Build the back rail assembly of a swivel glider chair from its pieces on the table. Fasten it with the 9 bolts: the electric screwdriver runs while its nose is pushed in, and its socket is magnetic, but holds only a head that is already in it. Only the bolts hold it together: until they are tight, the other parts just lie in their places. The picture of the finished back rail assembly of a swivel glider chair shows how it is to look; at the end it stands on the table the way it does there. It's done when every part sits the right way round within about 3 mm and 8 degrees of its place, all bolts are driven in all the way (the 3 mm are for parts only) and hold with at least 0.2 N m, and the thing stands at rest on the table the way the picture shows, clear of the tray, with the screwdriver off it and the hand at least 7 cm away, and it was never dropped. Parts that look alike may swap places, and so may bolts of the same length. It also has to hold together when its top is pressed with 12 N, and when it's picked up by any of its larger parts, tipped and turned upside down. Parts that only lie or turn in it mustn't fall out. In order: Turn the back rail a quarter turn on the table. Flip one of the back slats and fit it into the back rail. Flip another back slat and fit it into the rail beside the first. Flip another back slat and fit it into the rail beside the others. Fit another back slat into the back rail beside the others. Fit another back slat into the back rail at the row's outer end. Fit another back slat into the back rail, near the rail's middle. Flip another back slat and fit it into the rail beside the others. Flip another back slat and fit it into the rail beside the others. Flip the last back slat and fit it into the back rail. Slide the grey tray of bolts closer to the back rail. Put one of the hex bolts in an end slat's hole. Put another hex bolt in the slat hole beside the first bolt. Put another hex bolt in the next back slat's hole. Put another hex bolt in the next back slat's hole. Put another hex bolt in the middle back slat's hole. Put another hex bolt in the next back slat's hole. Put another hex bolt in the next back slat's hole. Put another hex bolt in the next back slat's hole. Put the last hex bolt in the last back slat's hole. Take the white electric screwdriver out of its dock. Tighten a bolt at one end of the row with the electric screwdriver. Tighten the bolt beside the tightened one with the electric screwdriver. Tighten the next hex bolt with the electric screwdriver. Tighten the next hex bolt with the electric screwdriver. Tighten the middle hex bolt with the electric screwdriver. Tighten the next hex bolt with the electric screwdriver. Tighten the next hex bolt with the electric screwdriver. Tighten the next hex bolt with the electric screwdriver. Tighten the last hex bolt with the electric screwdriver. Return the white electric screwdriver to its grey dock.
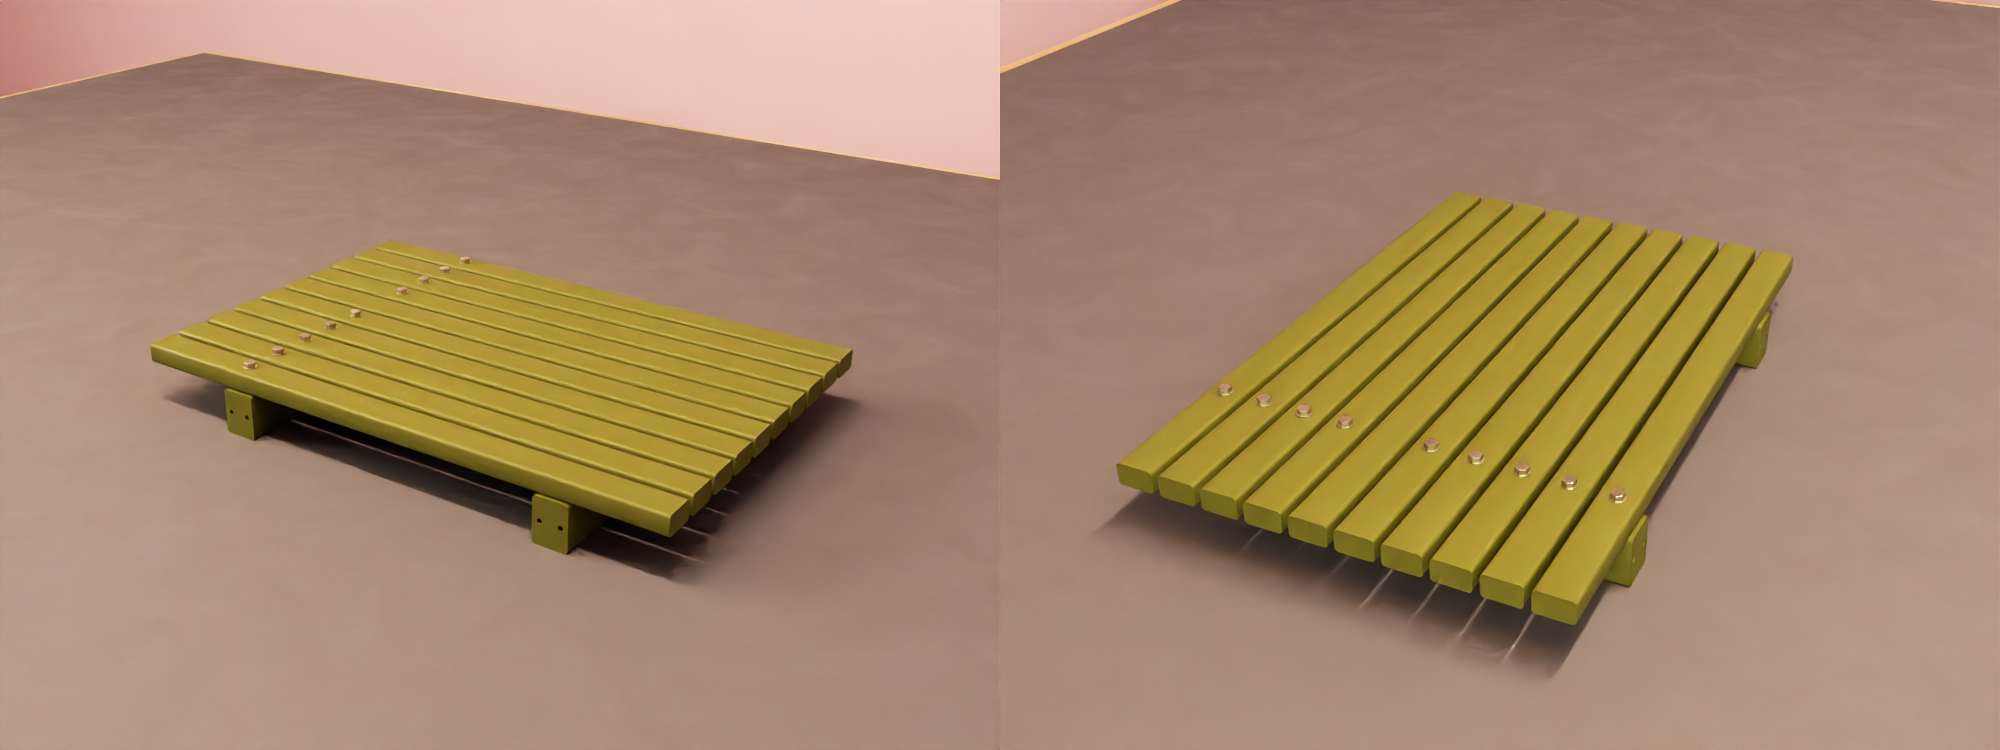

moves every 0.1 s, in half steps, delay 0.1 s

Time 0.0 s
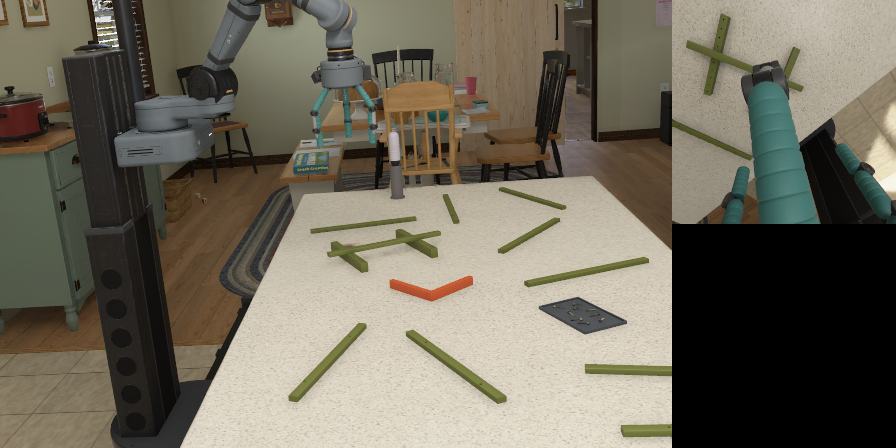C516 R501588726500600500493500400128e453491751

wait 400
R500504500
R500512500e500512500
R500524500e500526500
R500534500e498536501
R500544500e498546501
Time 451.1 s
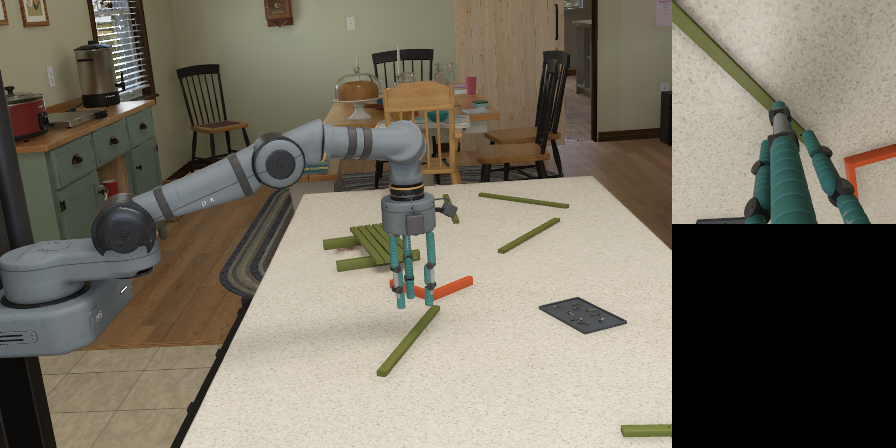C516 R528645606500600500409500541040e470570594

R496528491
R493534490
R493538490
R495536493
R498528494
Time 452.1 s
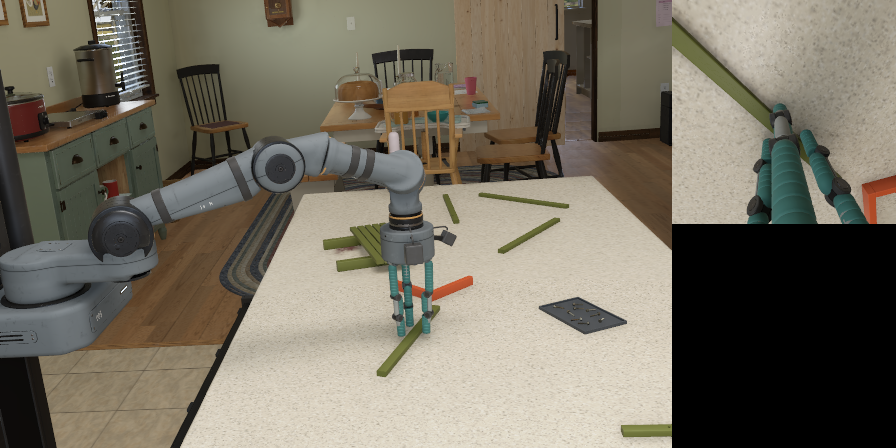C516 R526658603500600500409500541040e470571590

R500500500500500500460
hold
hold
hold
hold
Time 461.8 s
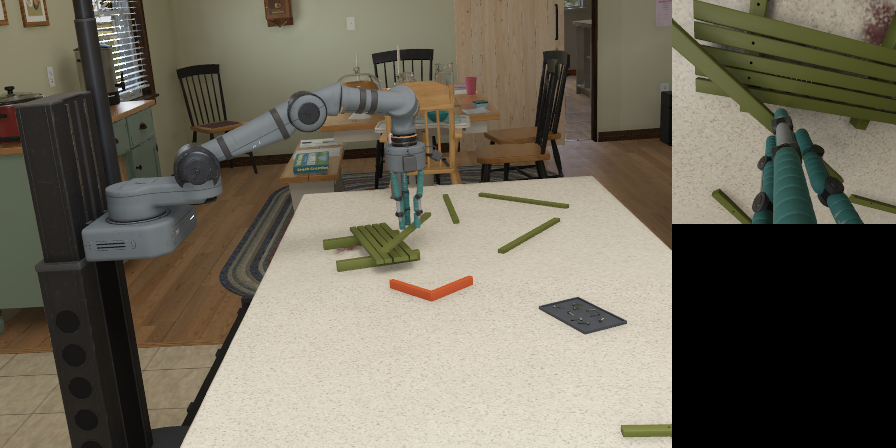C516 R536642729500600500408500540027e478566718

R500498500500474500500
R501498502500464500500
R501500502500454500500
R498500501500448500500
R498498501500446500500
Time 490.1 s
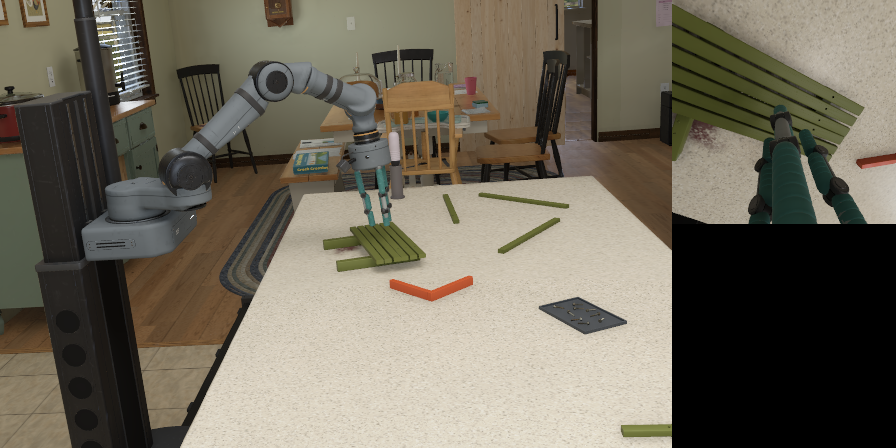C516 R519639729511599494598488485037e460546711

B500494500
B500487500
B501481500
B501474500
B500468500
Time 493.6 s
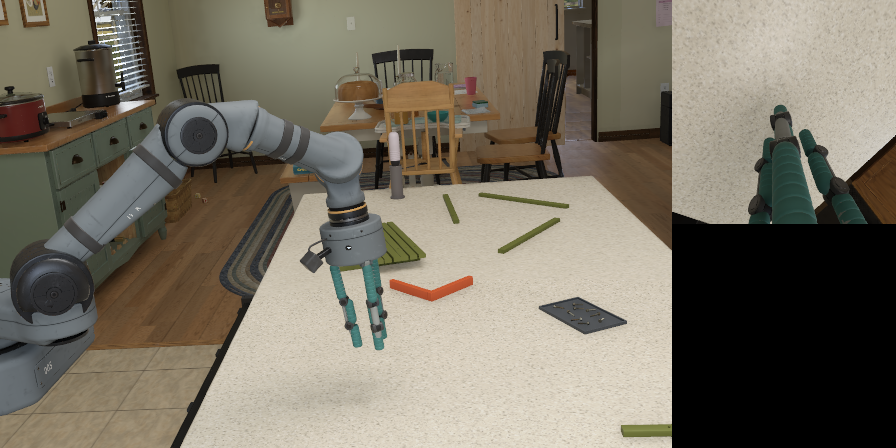C516 R506639548511599494598488485037e447546531

hold
hold
hold
hold
hold
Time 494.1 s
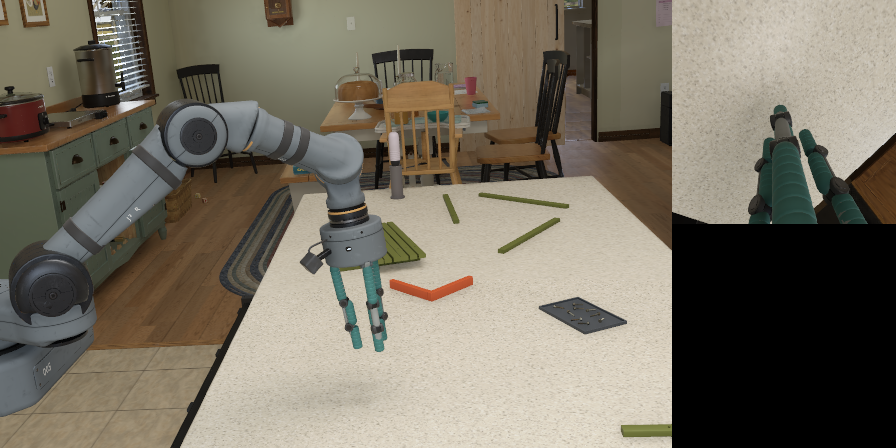C516 R506639548511599494598488485037e447546531

hold
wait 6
R500498500
Re496510500
Re493518499
Re493522499
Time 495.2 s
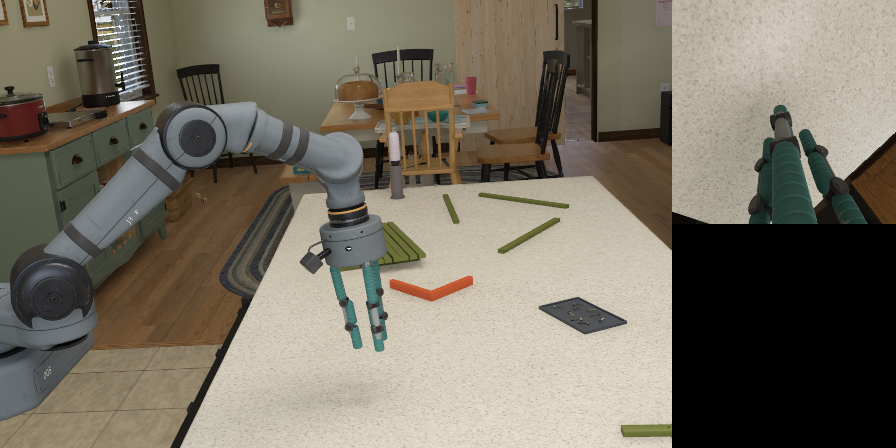C516 R506639548511599494598488485037e446548531

Re494520501
Re494524501
Re494526501
Re494528501
Re494530502
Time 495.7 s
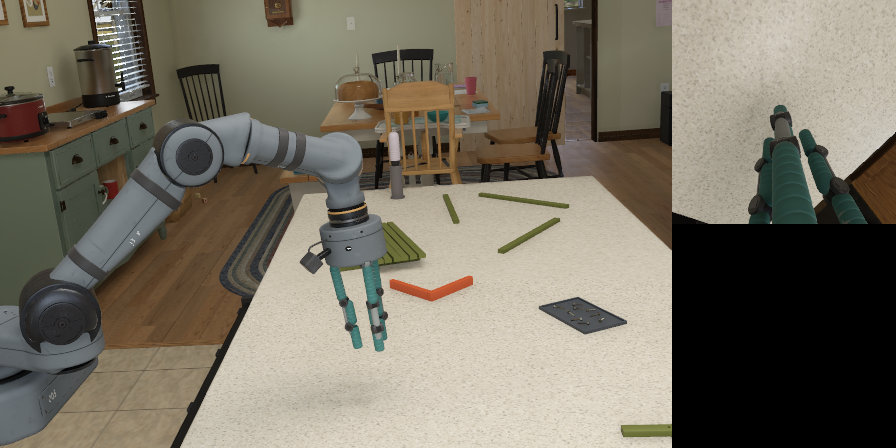C516 R506638548511599494598488485037e444554531

Re494532502
Re497534503
Re497532503
Re498532505
Re500530504
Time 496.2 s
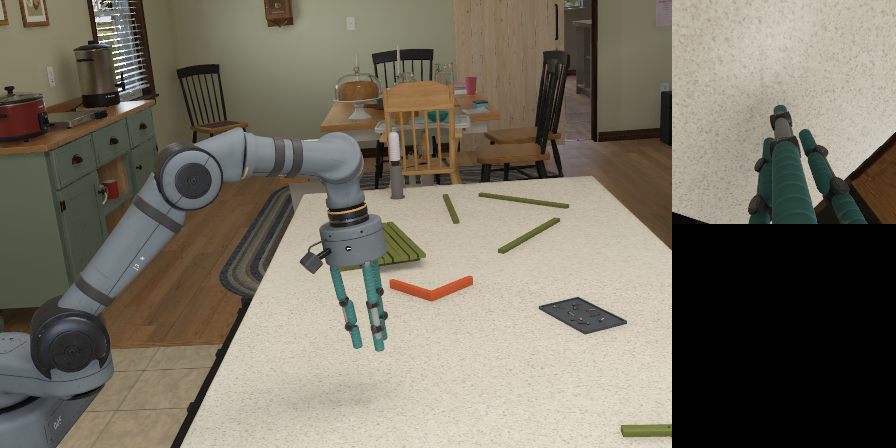C516 R506638548511599494598488485037e443563531

R500502500e500528504
hold
Re502518504
R500502500
hold
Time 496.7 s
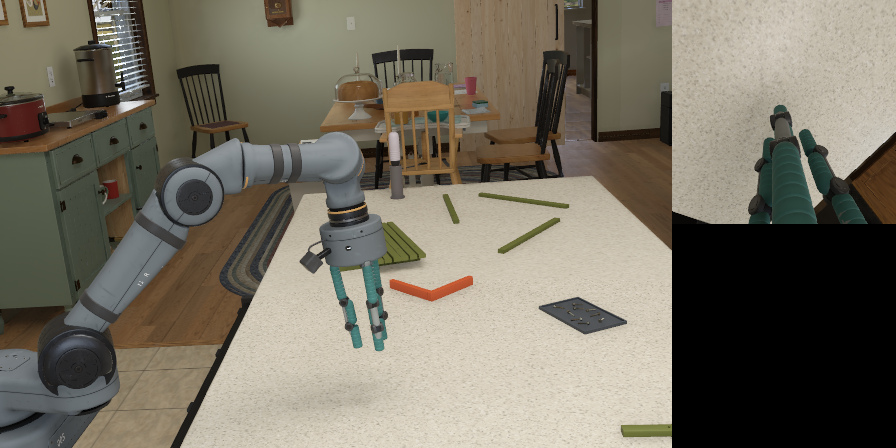C516 R506639548511599494598488485037e443568532

hold
hold
hold
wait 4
R504500498501504497500
R511502495500510496500
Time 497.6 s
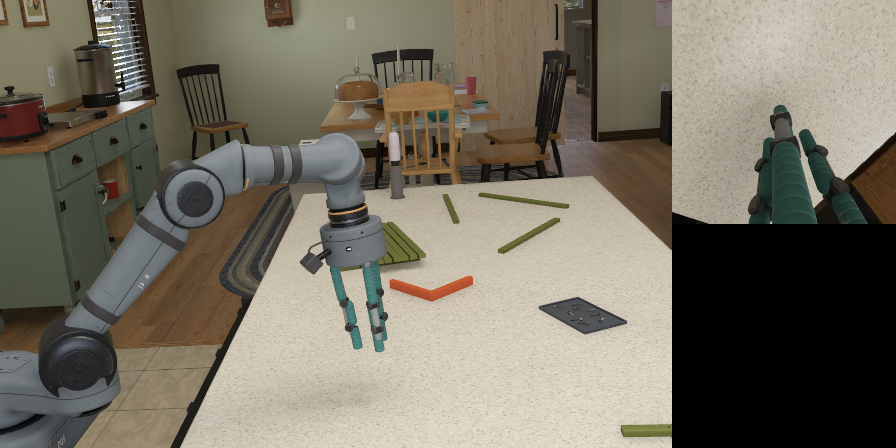C516 R506639548511599494598488484037e443568532

R519504490501520493500
R529504486504530490500
R536504478506538484500
R546504474507544482500
R547504473511548480500
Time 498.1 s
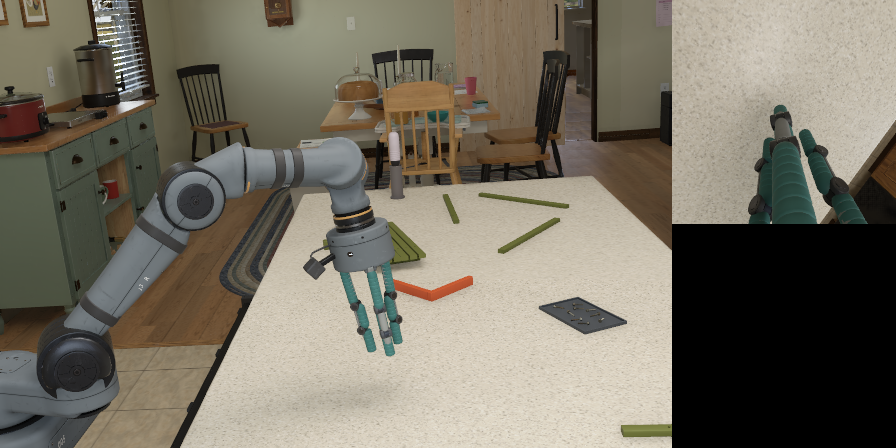C516 R513640544519598493589480459037e444569529

R548506475512548477500
R546504476513548479500
R546502476515548479500
R548502475517546478500
R546502476517546480500
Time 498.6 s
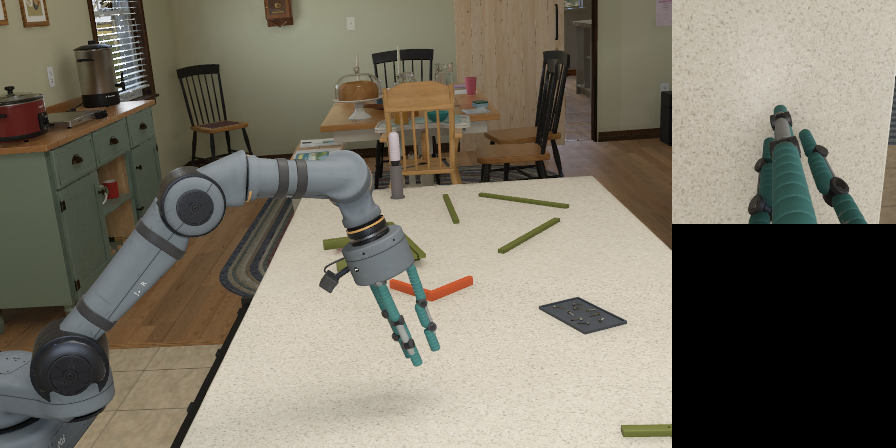C516 R526641537535593493556473422037e444570525

R547504478519546479500
R548504475521544478500
R547504473523544477500
R547504473523544477500
R548504475524542479500e507518482
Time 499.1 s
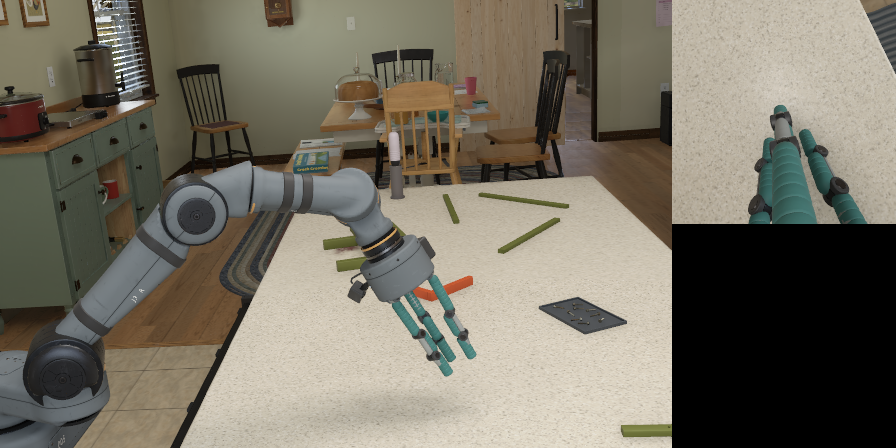C516 R539642530549587492512484402037e446573521

R546504476526540478500
R547504473527540477500
R546504476530540479500
R548504475530538479500
R547500472531538476500
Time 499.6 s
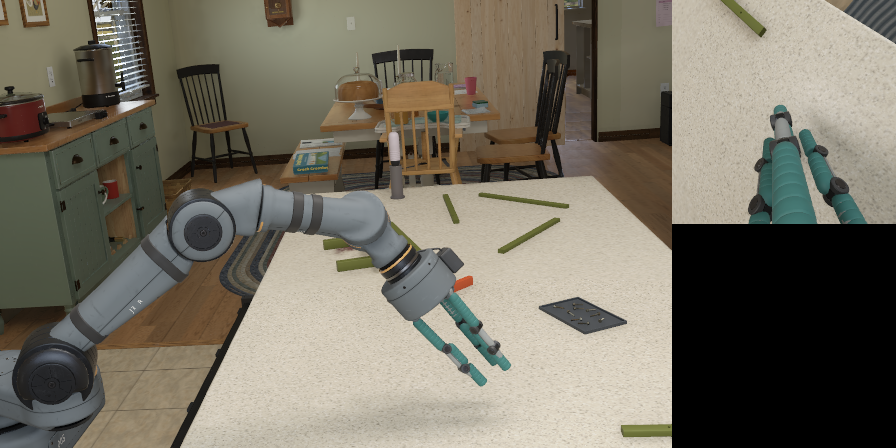C516 R552643524562578491473511404037e450578517

R547500472531536476500
R547502473534534477500
R547504473536534478500
R547506473536534478500
R547504473536532478500
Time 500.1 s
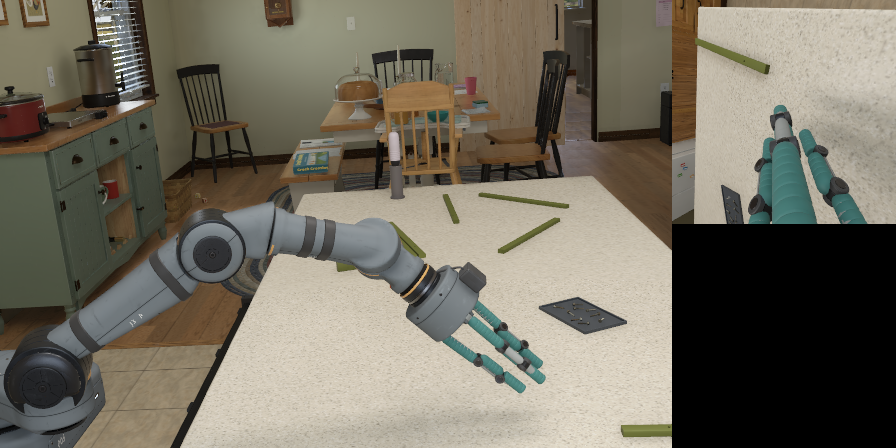C516 R565644516574567491449546427037e454586513

R547504472538530477500
R546504470538530477500
R547502472540528476500
R548502475540528476500
R547504473540526476500
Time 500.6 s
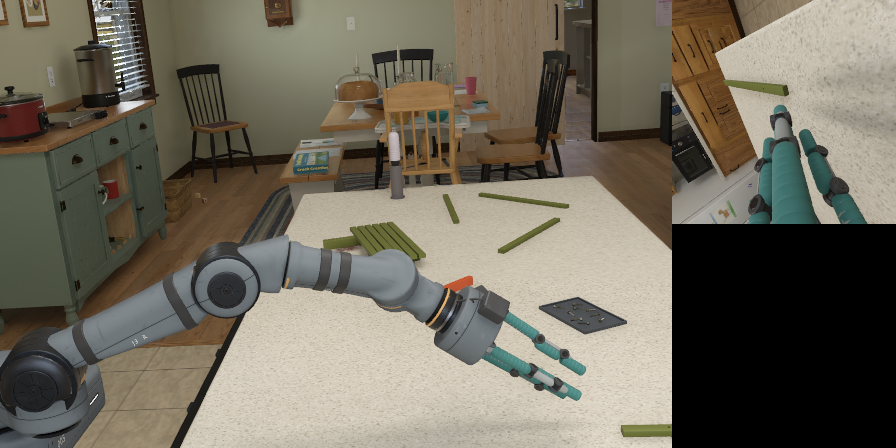C516 R578645509584554491446577466037e458600508

R544502475539522479500
R538502477535520481500
R531500485526514485500
R520502491516508491500
R509500492508504494500
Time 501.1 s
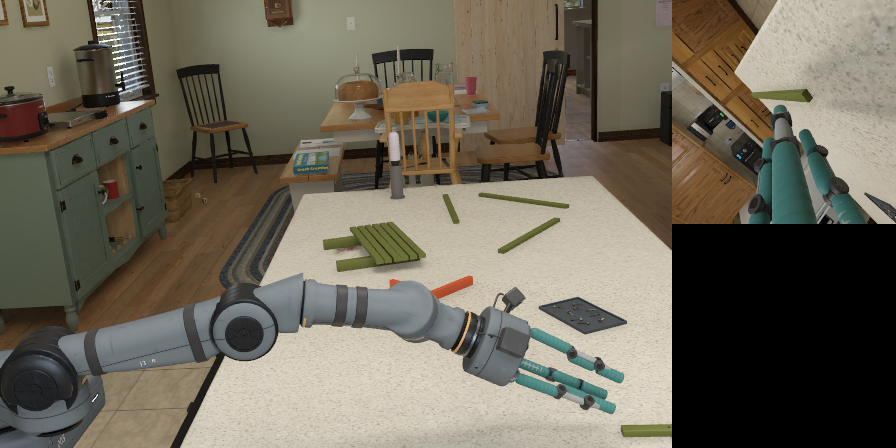C516 R588646503590543490457590501037e463612507

hold
hold
hold
R501500502
hold
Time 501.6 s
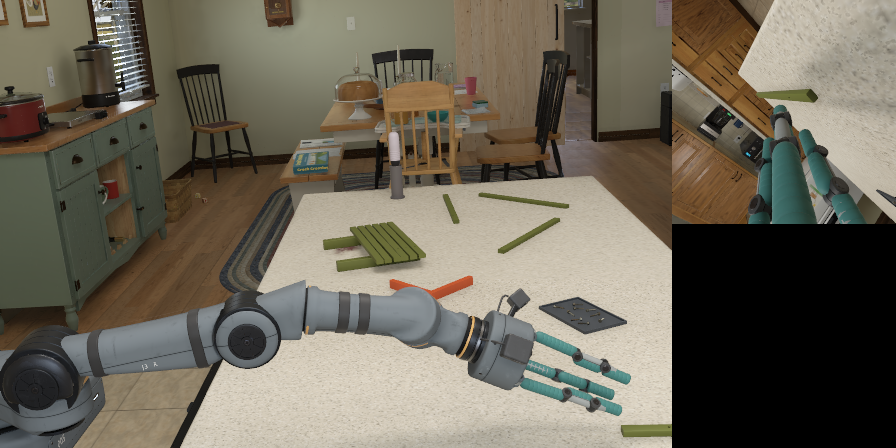C516 R589646503590542490458591504037e463613506

hold
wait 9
R500502500500500500493
R506506499
R511512500
R518524501
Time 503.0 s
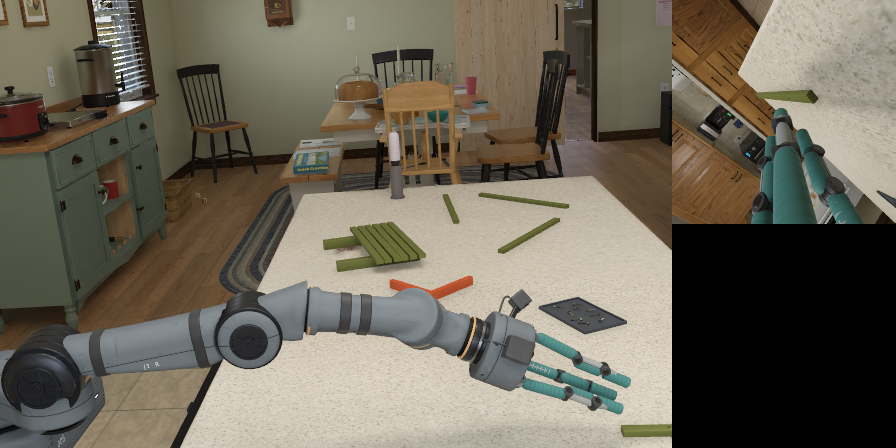C516 R590647503590542490458591504029e464613507

R523532499
R523536499
R519534498
R510522498
R504512498
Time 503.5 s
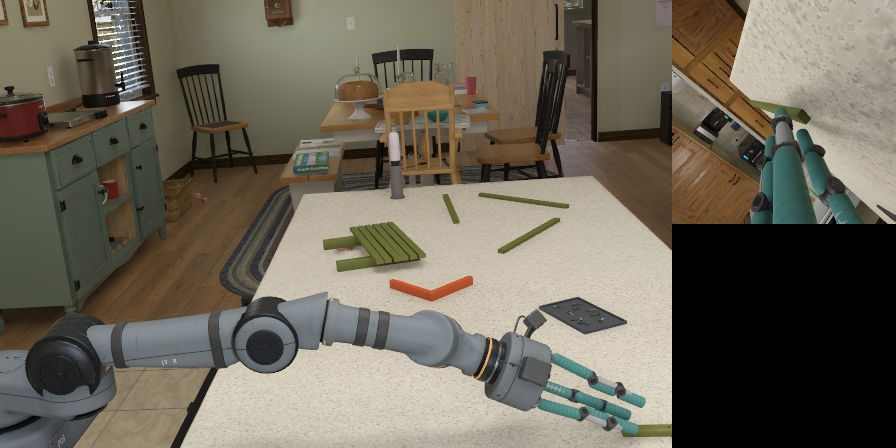C516 R595655503590542491458591504030e469618511

hold
hold
R500500500
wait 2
R500502500
R500506500
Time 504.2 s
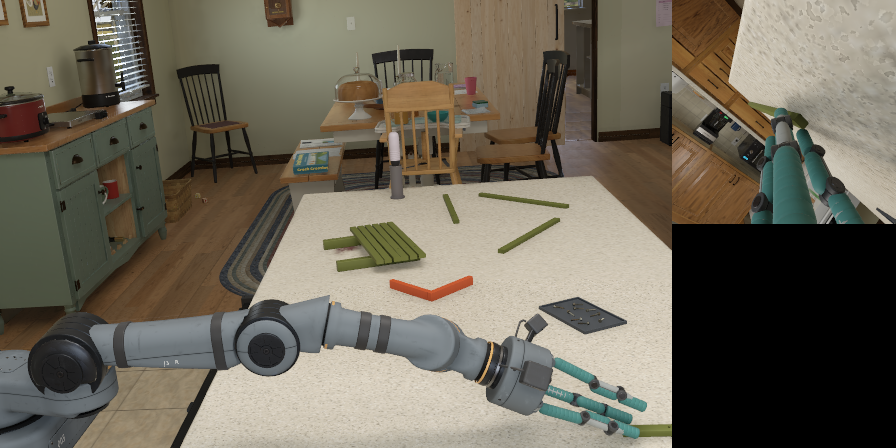C516 R595656503590542490458591504030e469619511

R500510500
R500510500
R500510500
R500500500
hold
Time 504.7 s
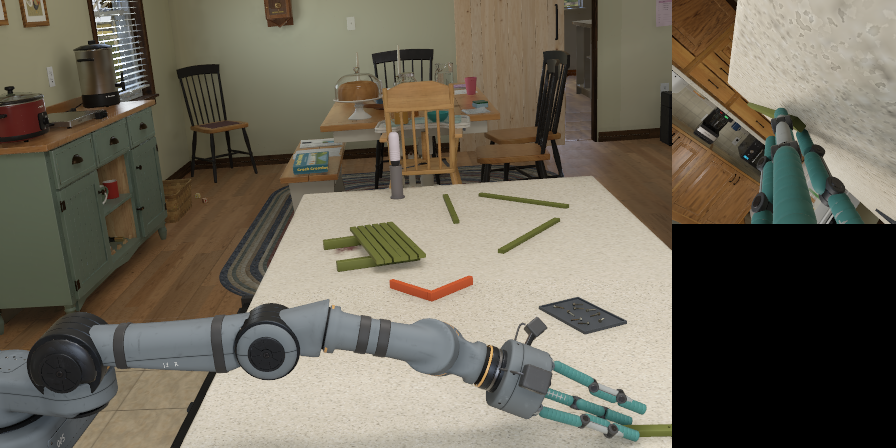C516 R595657503590541490459591504029e469620511

hold
hold
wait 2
R500502500500500500496
hold
R500504500500500500473
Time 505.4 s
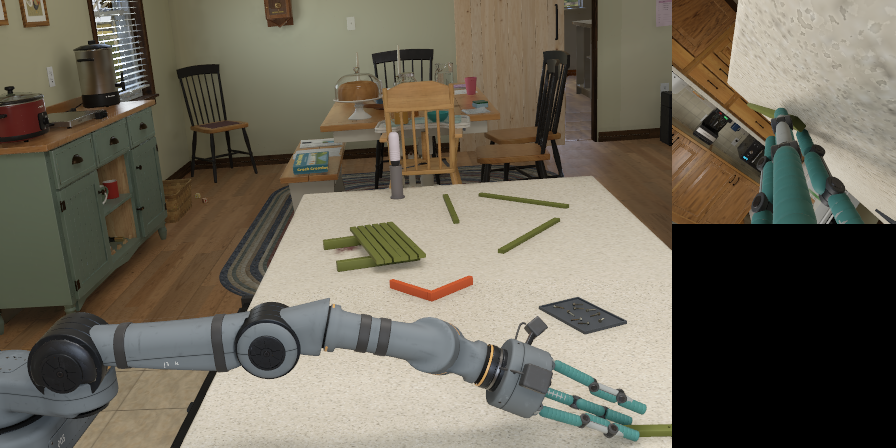C516 R595657503590542490458591504025e469620511

R500506500
hold
hold
hold
hold
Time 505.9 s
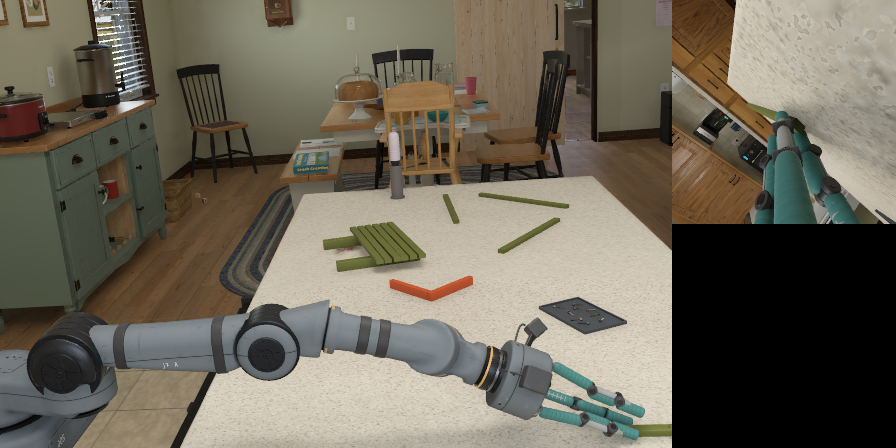C516 R595657503591541490459591504021e469620511

hold
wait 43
R498502501
R496494502
R490478502501500502500
R483452505500500504500
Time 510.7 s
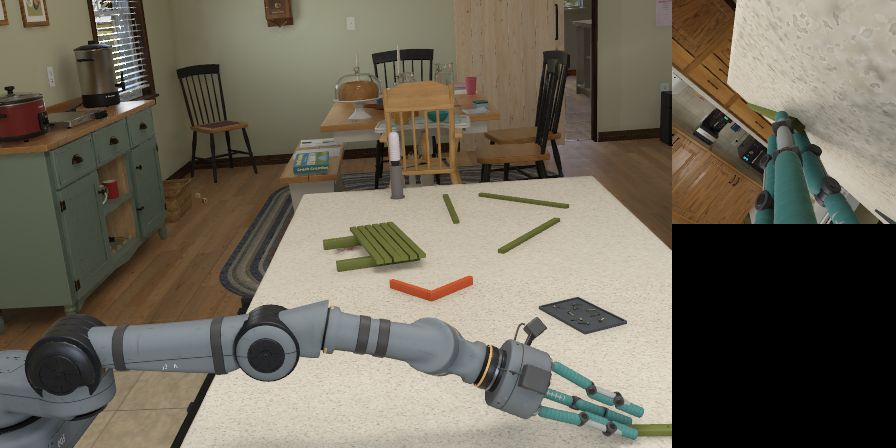C516 R594656503590542490458591504021e468619510

R475432506501500506500
R467416503501500508500
R462408499501500508500
R461406499502498510500
R460410504502498510500
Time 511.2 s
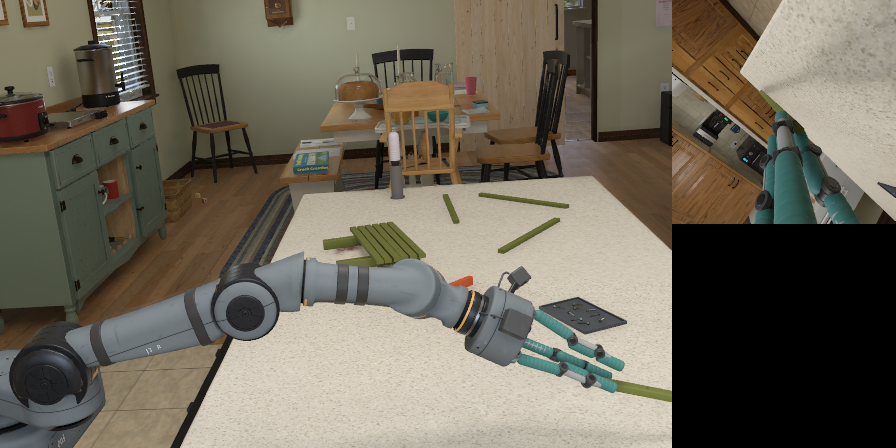C516 R585634503587548491452588505021e462598508

R455418511500494511500
R447430518500490511500
R434450528501480513500
R421470538499472513500
R411484547499466513500
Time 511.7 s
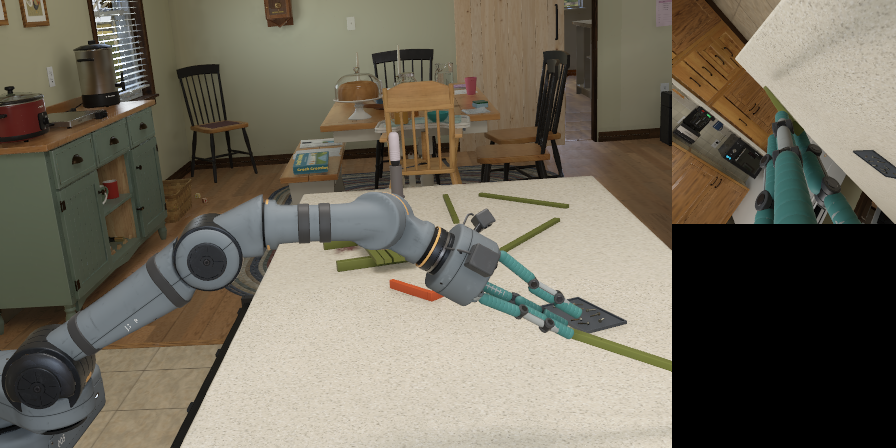C516 R569618509582557502443582497021e449580504

R408494554500462515500
R407500557498460516500
R405502558497460514500
R404500556497460512500
R405498553495460513500
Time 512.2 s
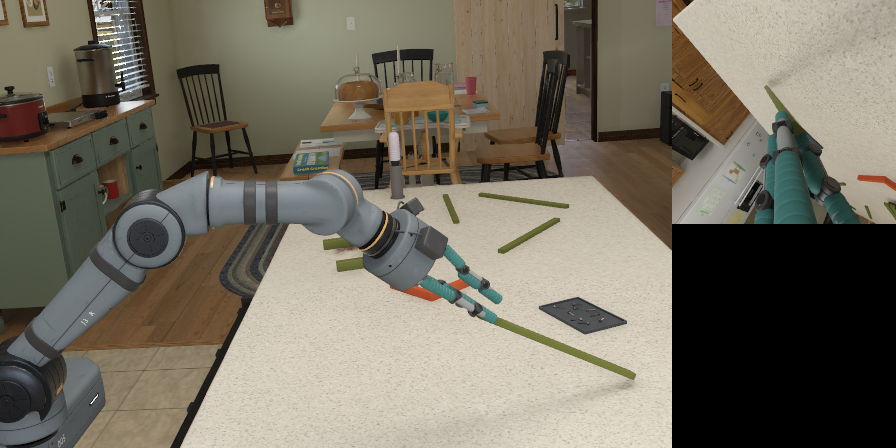C516 R543617524569567527438574474021e433570498

R410500554495460513500
R409500556495460513500
R409500556496458510500
R407502557497458508500
R406504555499460507500
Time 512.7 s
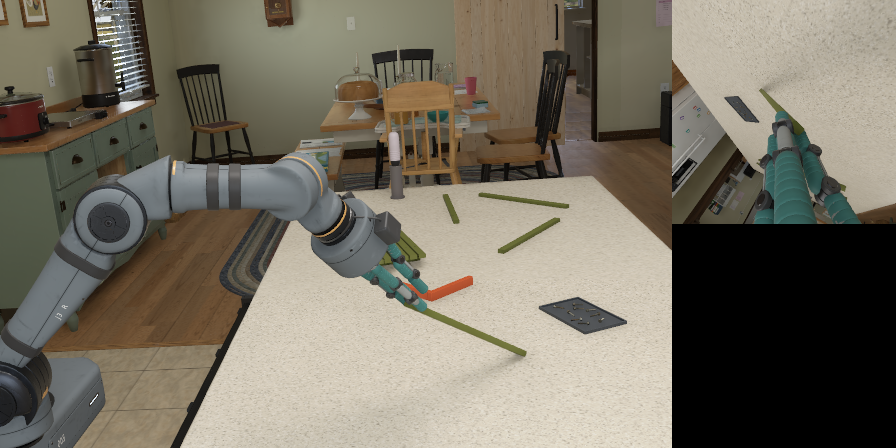C516 R518617538550574546447567449021e423564497

R407506553500462504500
R411512547499462503500
R420524541497466503500e478500499
R438544528498474505500
R459564515496482506500
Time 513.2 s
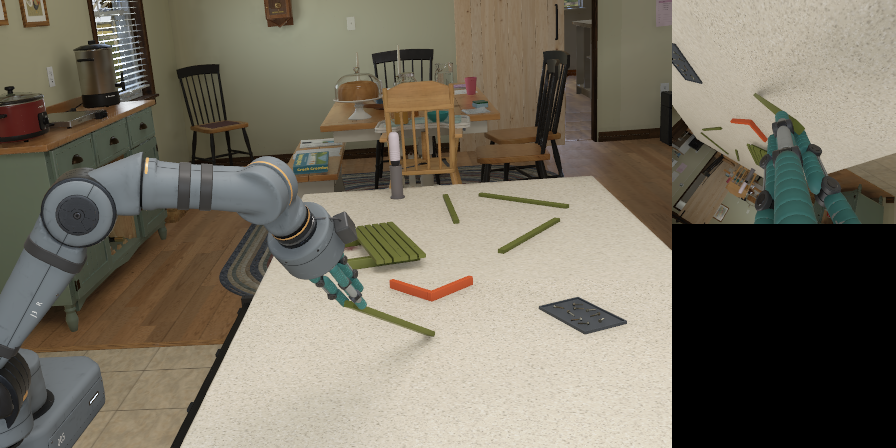C516 R496622550533576556463565434021e415562497

R477584501493490505500
R487596495492496506500
R490598491492498506500
R493594490493500503500
R494580492494500502500
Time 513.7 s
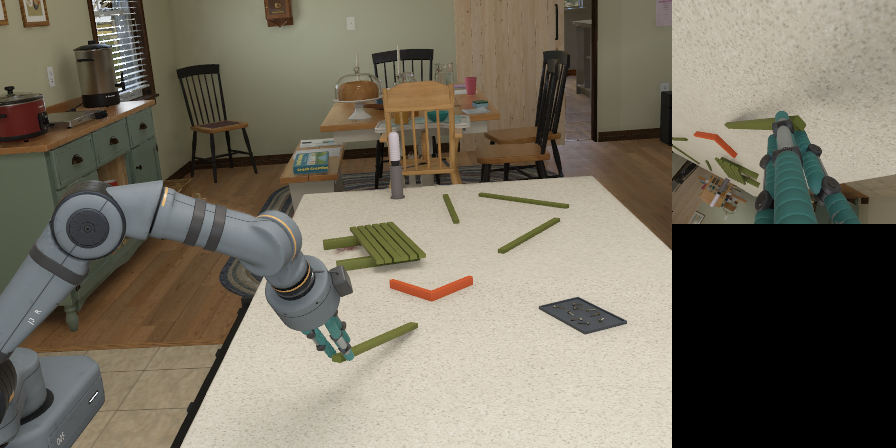C516 R492647549526580553464559428021e418568498

R496562491494500502500
R498542494
R501526497
R500514500498502501500
R500508500
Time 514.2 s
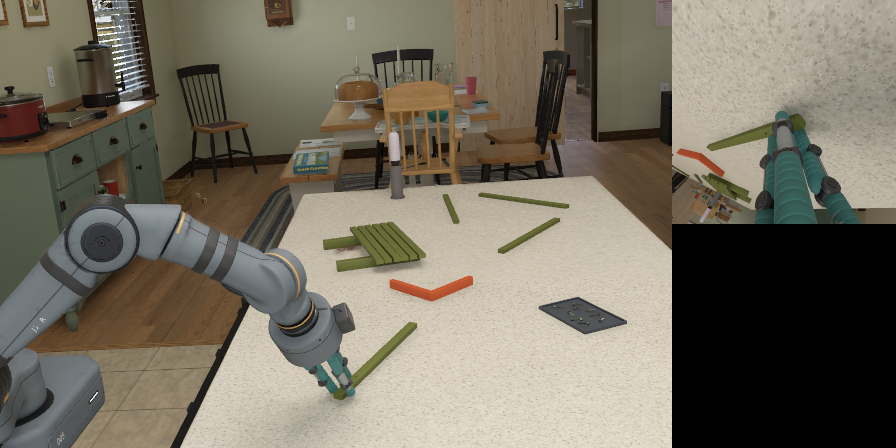C516 R492657548526582551463557427021e421572499

hold
hold
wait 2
R500508500498500501515
R500508500498500501513
hold
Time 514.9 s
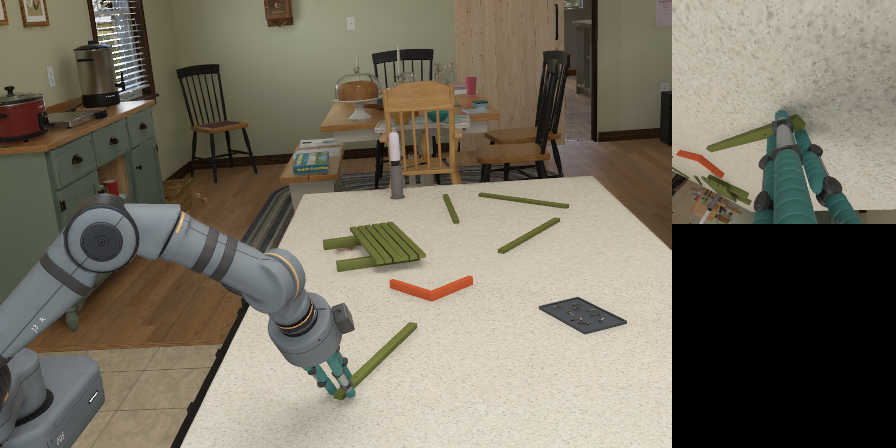C516 R492657548526582551463557426029e420572499

hold
hold
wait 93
R500504500500500500512
R500498500
R500488500
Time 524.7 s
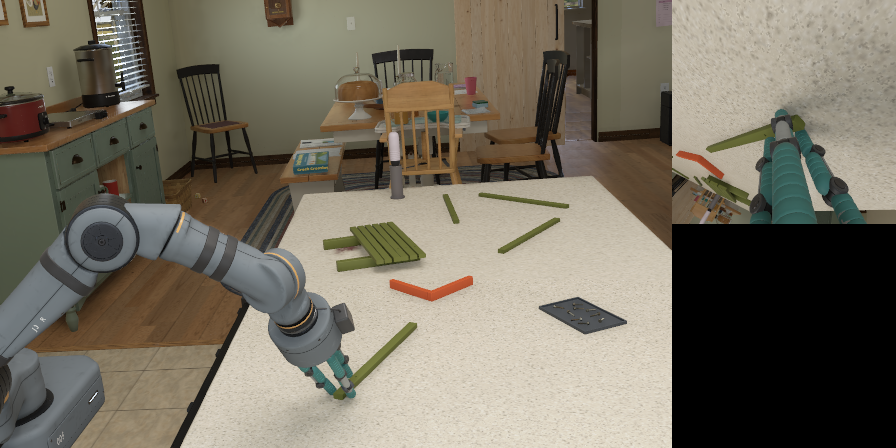C516 R492657548526582551463557426037e420572499

R501474502497496499500
R504462505494492496500
R507462512489484494500
R510468518481474491500
R515478520476466489500
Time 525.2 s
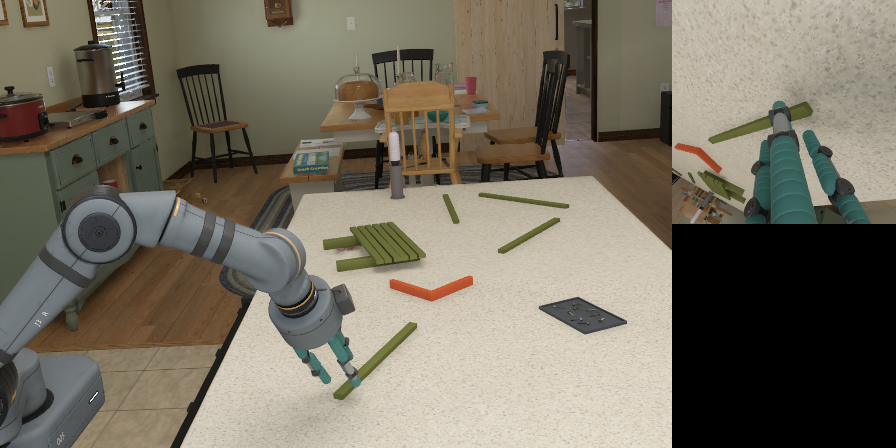C516 R493650549524584548472553420046e421568501

R516490522474460489500
R515498524474456489500
R515500524472454490500
R515498524472454490500
R515496524475454491500
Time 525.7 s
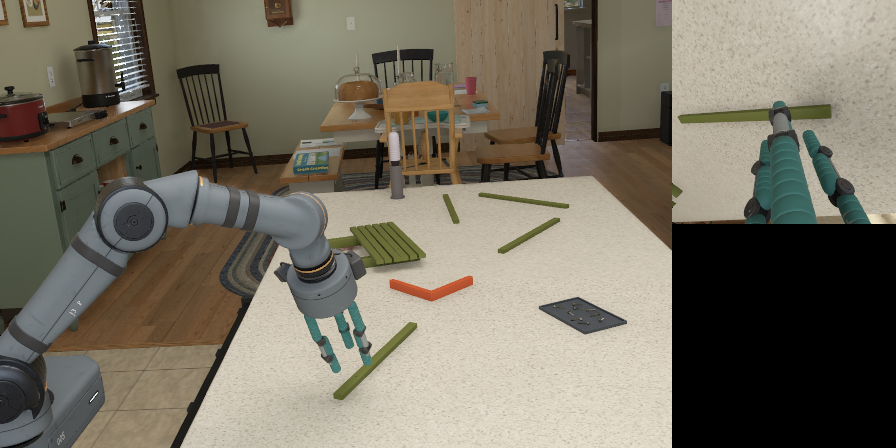C516 R497647555517593534513532406046e431569512

R515496524475454493500
R515498524474452496500
R515498524476452499500
R514498522476452499500
R514498522478452500500
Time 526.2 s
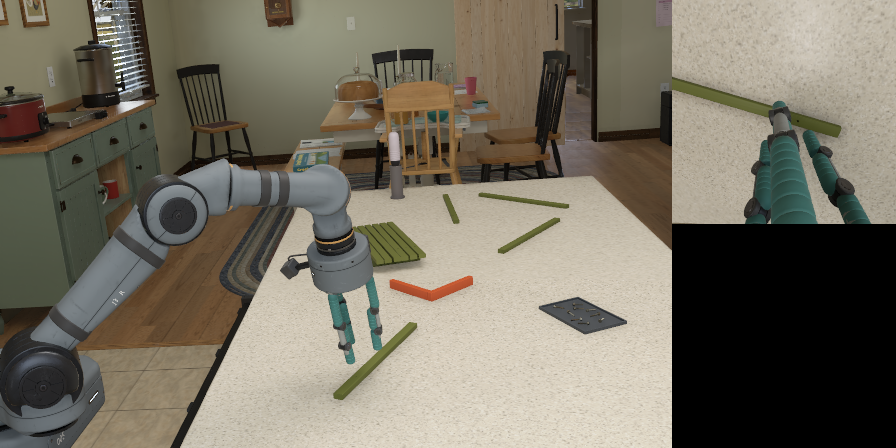C516 R501646561509598518555510417046e442572526

R513496525479452502500
R512498523480454504500
R511500521483460505500
R509500516486470504500
R507500510492480501500
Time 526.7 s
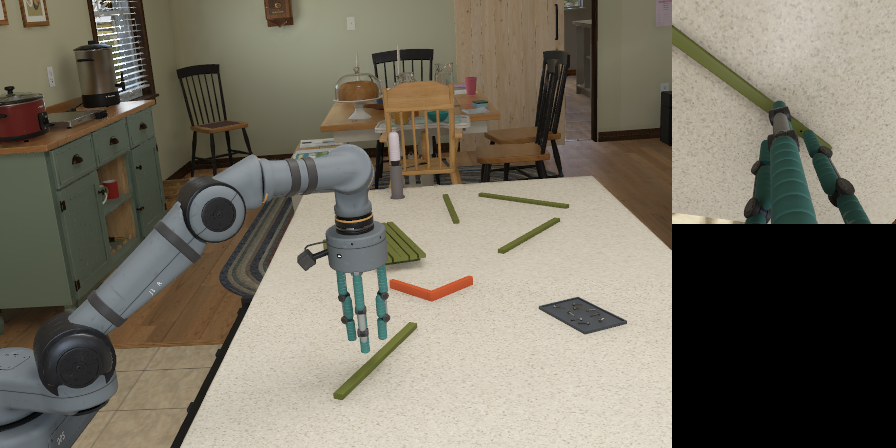C516 R504645567501600502584500446046e451577541

R504498505496488502500
hold
hold
hold
hold
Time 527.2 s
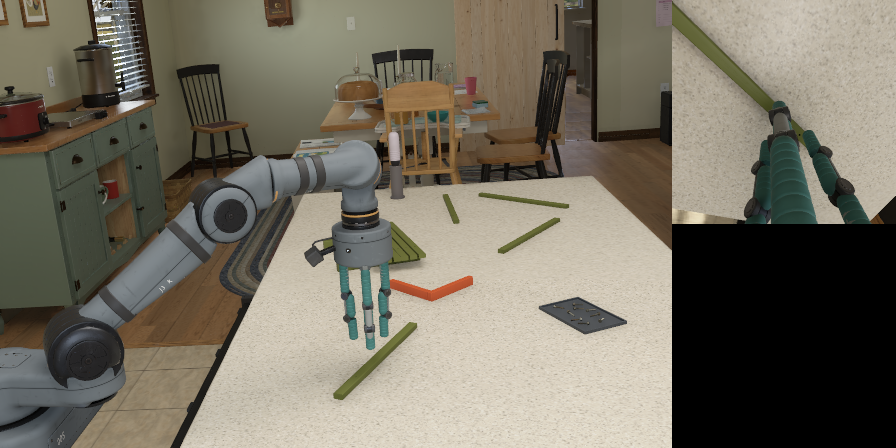C516 R505645568500600500588500452046e452578544

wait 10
R500500500500500500494
R501504502
R502510504
R503520507
R505528513
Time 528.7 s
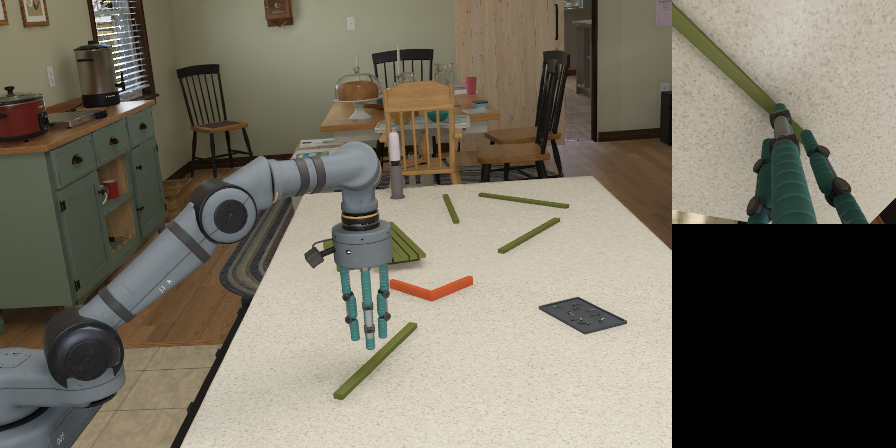C516 R505647569500600500588500452040e452579544

R506534515
R507538512499500498500
R505532507
R502524504
R501516502e503514497
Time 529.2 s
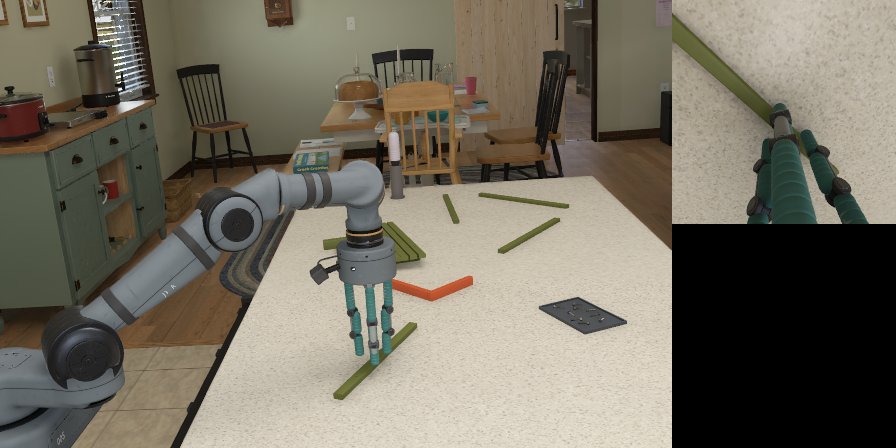C516 R507656572500600499588499452040e454583546

R500510500
R500504500
hold
R501500502500500500460
hold
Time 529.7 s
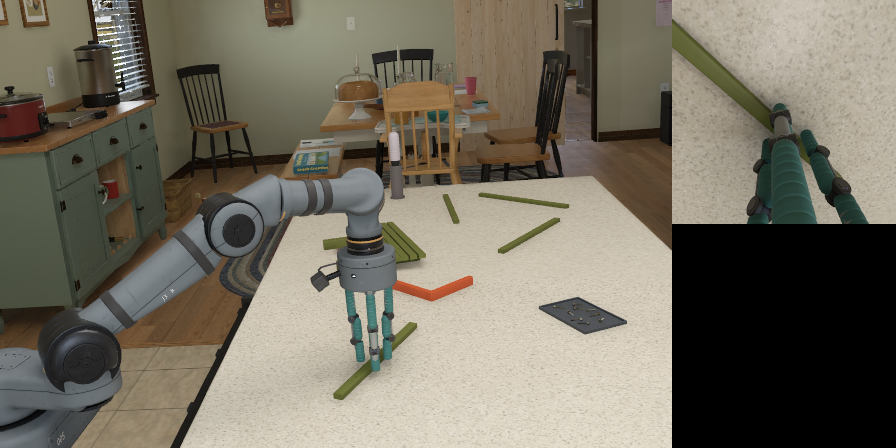C516 R507657572500600499588499452040e454585545

hold
hold
hold
hold
hold
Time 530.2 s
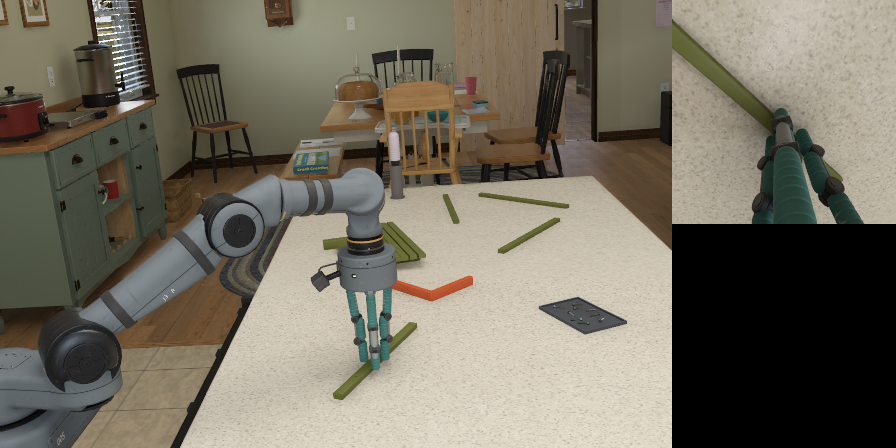C516 R507657572500600499588499452028e454585545

hold
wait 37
R500496500
R500488500
R500476500
R499460498
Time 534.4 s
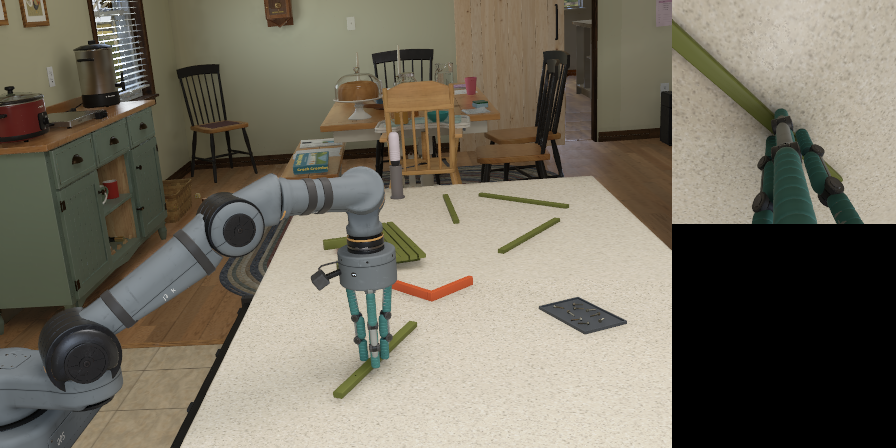C516 R507656572500600499588499452027e454584546

R501450497
R503448501
R501456502
R499468503
R500480500
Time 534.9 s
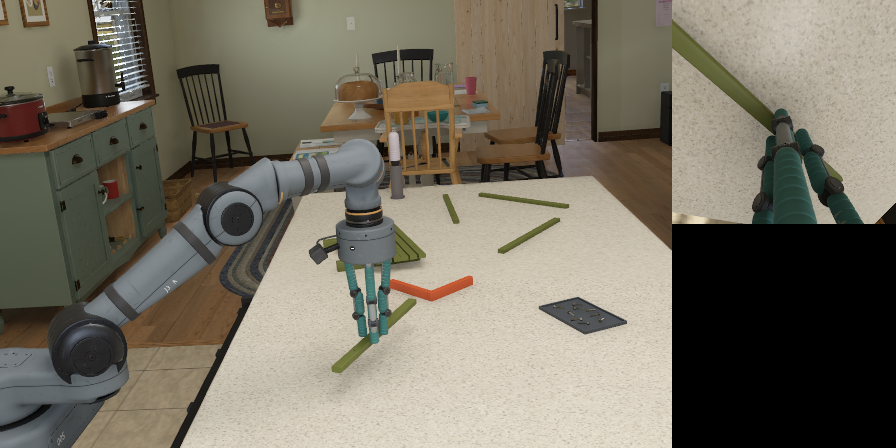C516 R507643572500600500588499452027e454580548

hold
R500500500
hold
hold
hold
B500504500
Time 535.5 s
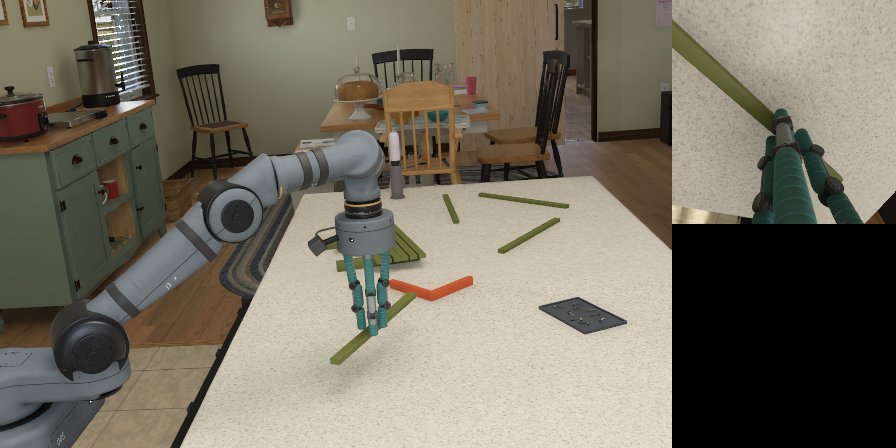C516 R507642572500600499588499452027e454580549

B500510500
B500518500
B499525500
B499532501
B500539501
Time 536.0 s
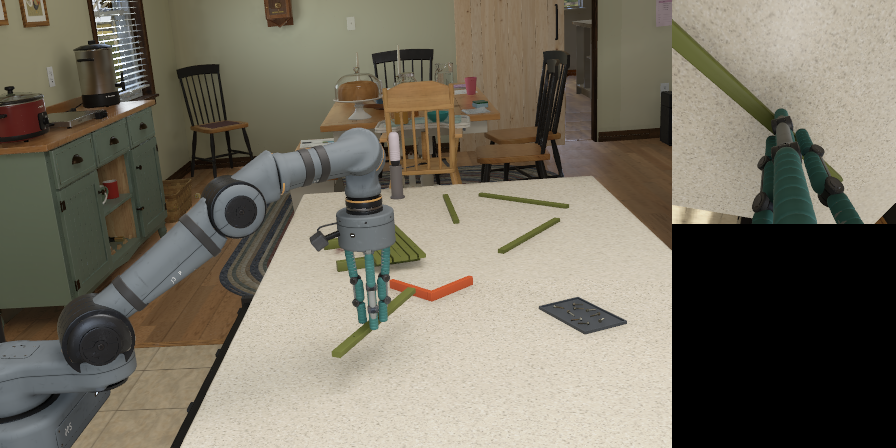C516 R507642583500600499588499452027e455580560

B500545500
B499550500
B499555501
B500559501
B499563501
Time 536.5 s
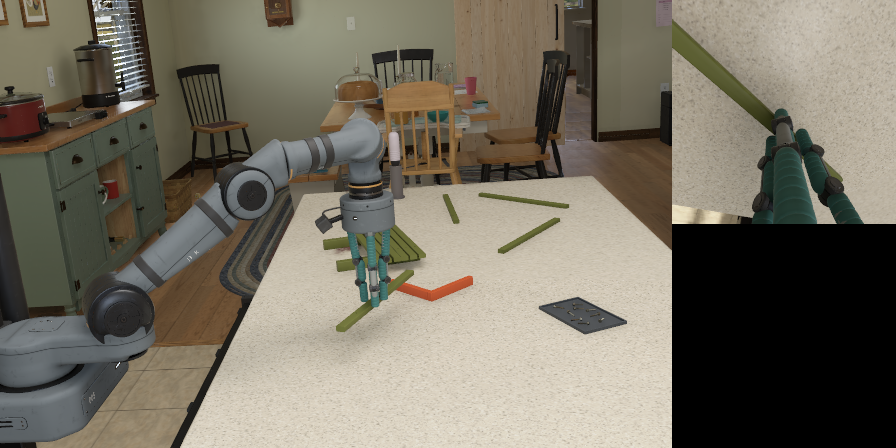C516 R510642611500600499588499452027e457580588

B499566501
B500569501
B499570500
B499571500
B500571501
